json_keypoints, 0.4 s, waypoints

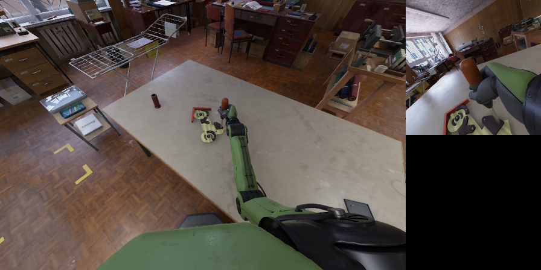R 677 -150 912, 70 54 -48, 65 -75 12, 1, tips 15 45 122, 23 62 123, 7 60 123, -10 44 57. Base. Head -5 54. Camera 121 -6 1447, 59 -5 -81, -9 -100 0
{"arm": {"points": [593.0, -214.5, 969.3, 669.7, -142.2, 910.9, 683.7, -158.2, 913.5], "thumb": [15.4, 44.9, 122.4], "index": [22.8, 62.4, 122.6], "middle": [6.7, 60.1, 123.4], "ring": [-10.3, 44.1, 56.7]}, "base": [0.0, 0.0, 0.000], "head": [-0.086, 0.941]}

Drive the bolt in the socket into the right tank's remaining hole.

{"arm": {"points": [593.5, -213.8, 958.4, 670.2, -141.8, 899.8, 683.3, -156.8, 901.9], "thumb": [12.2, 62.9, 114.4], "index": [22.4, 57.1, 121.0], "middle": [6.1, 53.2, 120.3], "ring": [-10.2, 43.2, 56.2]}}
